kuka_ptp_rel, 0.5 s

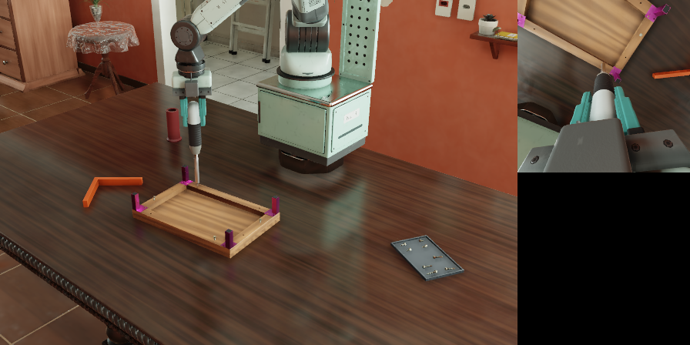R joints -41 44 -67 126 -123 -50 72, 370 -99 217, 0 0 -100, 71 -71 0, 33. Camera 1365 983 815, -67 -58 -46, -65 76 0

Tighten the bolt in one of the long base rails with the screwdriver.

PTP_REL {A1 0.57, A2 -0.13, A3 0.17, A4 0.63, A5 0.32, A6 0.49, A7 -1.06}
GRIP(0.0)
